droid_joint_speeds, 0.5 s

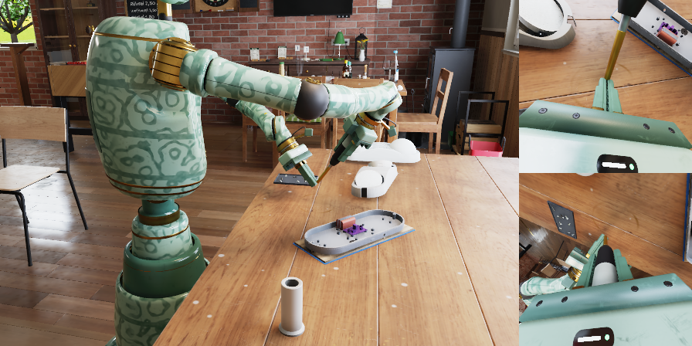R joints 80 30 -78 59 147 -113 65, 529 -169 173, -37 44 -82, -8 -89 -44, 30. L joints 66 13 -96 92 43 -54 63, 473 -101 66, 42 -52 -74, -77 -64 0, 1. Torso joints 332. Base. Camera -52 -1305 542, 26 91 -32, 96 -29 -2

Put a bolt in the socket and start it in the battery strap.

[0.00, -0.01, 0.00, -0.01, 0.00, 0.00, 0.00, 1.00, 0.00, 0.00, 0.00, 0.00, 0.00, 0.00, 0.00, 0.91, 0.000, 0.000, 0.000, 0.000]
